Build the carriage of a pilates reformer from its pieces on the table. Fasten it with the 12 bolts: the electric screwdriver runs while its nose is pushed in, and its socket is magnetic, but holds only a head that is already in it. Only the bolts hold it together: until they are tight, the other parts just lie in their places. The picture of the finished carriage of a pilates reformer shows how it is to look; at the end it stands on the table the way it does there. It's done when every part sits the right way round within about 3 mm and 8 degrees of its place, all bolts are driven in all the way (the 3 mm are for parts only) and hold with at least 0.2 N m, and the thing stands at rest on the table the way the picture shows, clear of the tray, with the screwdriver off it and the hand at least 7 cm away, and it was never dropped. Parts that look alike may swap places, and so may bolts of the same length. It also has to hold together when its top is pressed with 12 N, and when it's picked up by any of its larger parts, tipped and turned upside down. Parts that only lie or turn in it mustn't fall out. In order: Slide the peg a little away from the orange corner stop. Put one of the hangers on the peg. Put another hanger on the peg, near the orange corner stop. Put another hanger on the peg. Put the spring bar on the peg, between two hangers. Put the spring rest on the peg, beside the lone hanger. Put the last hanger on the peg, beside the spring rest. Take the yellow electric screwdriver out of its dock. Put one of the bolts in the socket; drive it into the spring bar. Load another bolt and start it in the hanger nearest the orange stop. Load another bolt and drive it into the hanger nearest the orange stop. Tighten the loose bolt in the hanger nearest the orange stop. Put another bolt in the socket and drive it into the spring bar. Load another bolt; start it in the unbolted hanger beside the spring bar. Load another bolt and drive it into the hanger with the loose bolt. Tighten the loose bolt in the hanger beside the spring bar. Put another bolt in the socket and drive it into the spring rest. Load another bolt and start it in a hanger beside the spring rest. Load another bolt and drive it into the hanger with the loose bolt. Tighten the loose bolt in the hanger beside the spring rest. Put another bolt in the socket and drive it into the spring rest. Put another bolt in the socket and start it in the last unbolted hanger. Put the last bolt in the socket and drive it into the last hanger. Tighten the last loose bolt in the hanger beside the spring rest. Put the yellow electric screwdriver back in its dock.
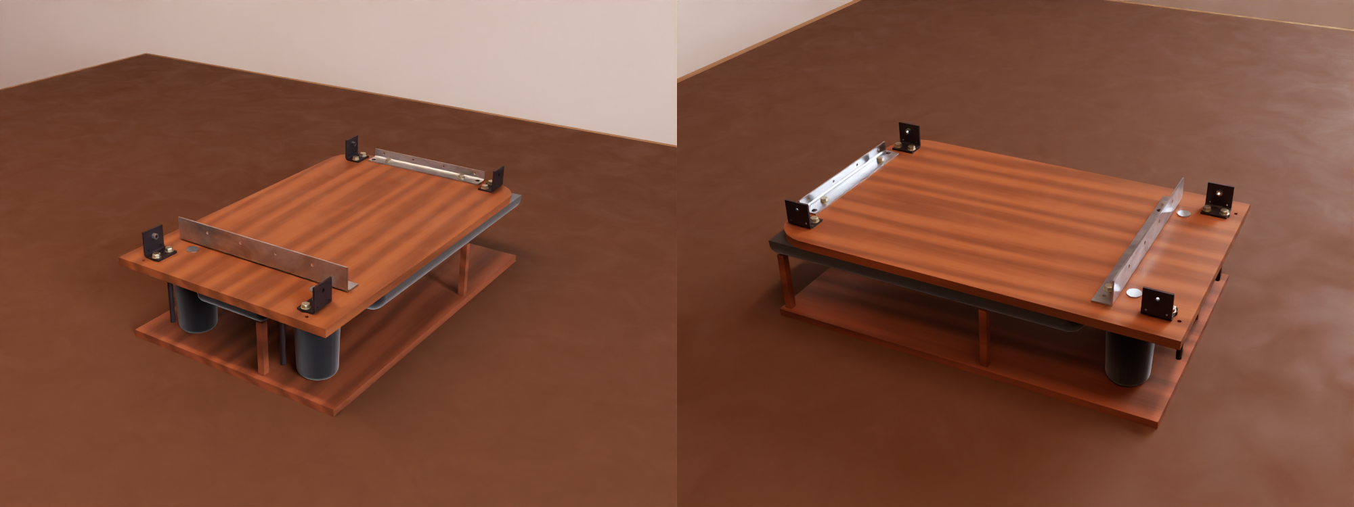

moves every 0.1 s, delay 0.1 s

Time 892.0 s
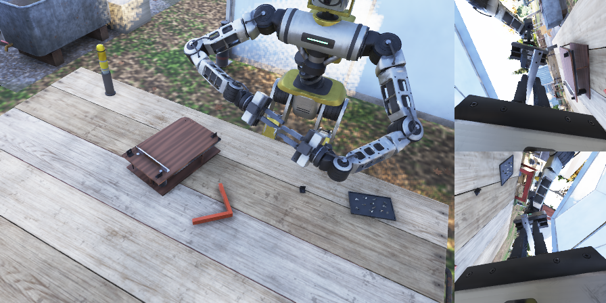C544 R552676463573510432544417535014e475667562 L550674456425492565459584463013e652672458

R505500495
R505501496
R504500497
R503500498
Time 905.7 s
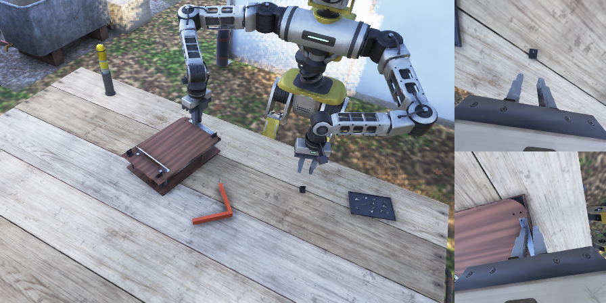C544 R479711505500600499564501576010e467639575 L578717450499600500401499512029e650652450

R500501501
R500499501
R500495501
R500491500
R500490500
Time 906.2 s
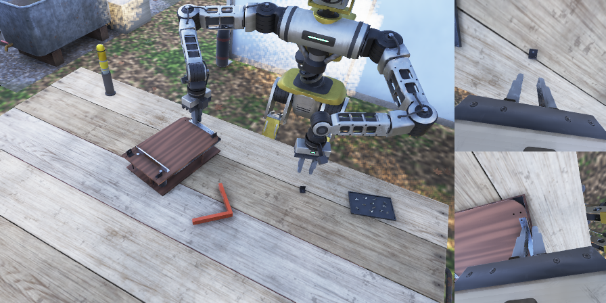C544 R479709505500600499565501576010e467638575 L578717450499600500401499512029e650652450

R500490499
R500491499
R501494500
R500496501
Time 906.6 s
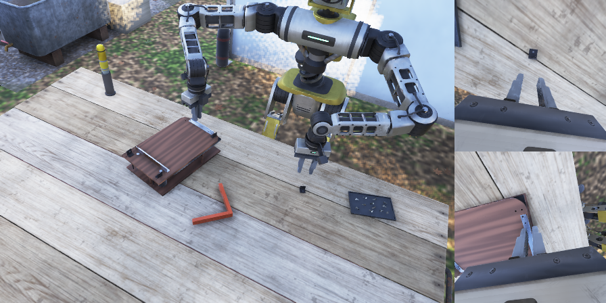C544 R479706505500600499564501576010e467637576 L578717450499600500401499512029e650652450

R500498500
hold
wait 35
L500501499
L499509490500496499500
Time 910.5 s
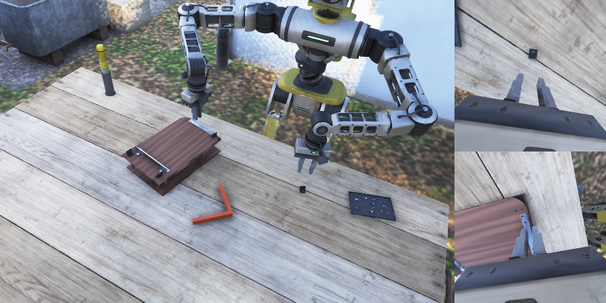C544 R479705505500600499565501576010e467637576 L578717450499600500401499512029e650652450

L497520479500491499500
L497517481500492499500
L499507492
hold
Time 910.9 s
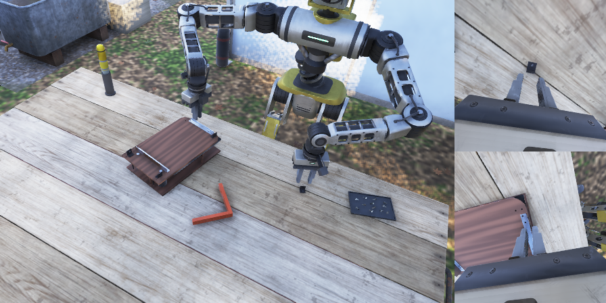C544 R479705505500600499565501576010e467637576 L577723444500600500400500503029e647654450

hold
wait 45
L500501500
L500503499
L500507499
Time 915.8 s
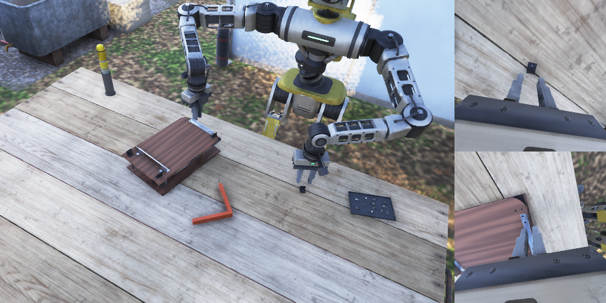C544 R479705505500600499565501576010e467637576 L577723444500600500400500503029e648654450

L500509500
L500509500500499501500
L500509500
L501508500
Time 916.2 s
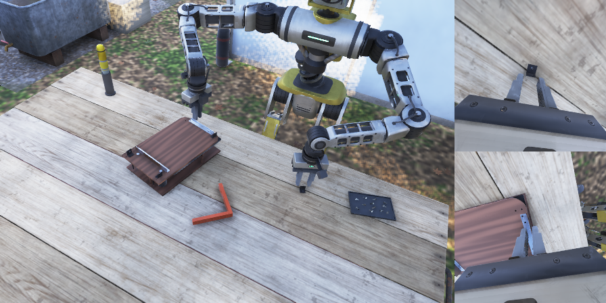C544 R479705505500600499565501576010e467637576 L577726443500600500400500502029e647656451

L500506500
L500505499
L500504499
hold
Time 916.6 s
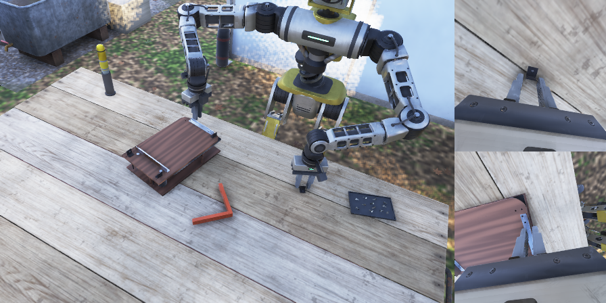C544 R479705505500600499565501576010e467637576 L578729443499600500400499502029e647657451

hold
hold
L500500501500500500485
hold
L500500500
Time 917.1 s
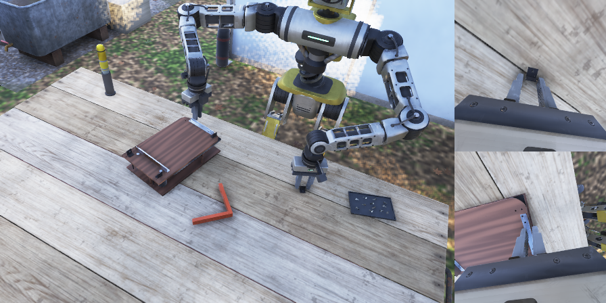C544 R479705505500600499565501576010e467637576 L577730443499600500400499502019e647657451

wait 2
L500500500500500500492
hold
L500497500
L500493500
L500488500
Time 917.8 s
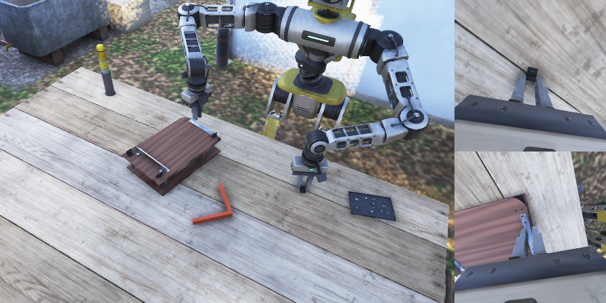C544 R479705505500600499565501576010e467637576 L577729443499600500400499502020e647657451

L500485500
L500483500
L500483501
L500486501
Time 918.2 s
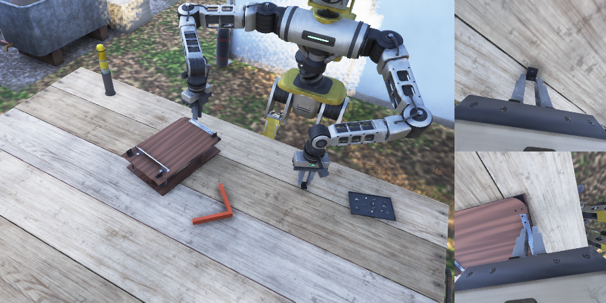C544 R479705505500600499565501576010e467637576 L577722443499600500400499502020e648654450

L500490501
L500495500
hold
hold
